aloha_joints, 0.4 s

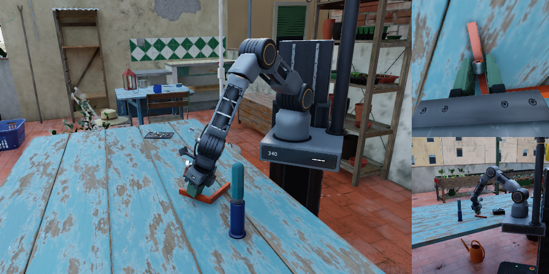R joints 20 48 97 -39 37 -70, 499 -233 790, -6 -38 -92, -99 14 1, 21. Torso joints 472. Base. Camera 1260 194 1277, -85 -42 -32, -44 90 -3
[0.345, 0.837, 1.696, -0.679, 0.644, -1.215, 0.22, 0.472, 0.000, 0.000, 0.000]

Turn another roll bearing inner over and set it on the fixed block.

[0.468, 0.833, 1.633, -0.148, 0.653, -1.781, 0.22, 0.472, 0.000, 0.000, -0.001]
